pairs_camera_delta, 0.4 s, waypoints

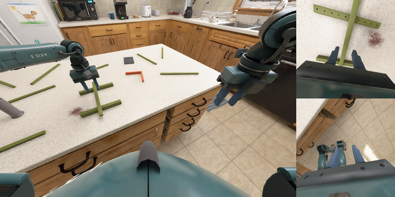R 265 11 341, 0 71 71, 100 1 0, 40. L -301 -50 541, 0 71 71, -88 33 -33, 40. Base. Head 0 45. Camera 428, 0 -71 -71

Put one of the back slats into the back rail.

L: position x=+10 y=+19 z=-49 rotation rx=+0.0 ry=-13.8 rz=-13.7 | head pan=-0.1 tilt=+0.0
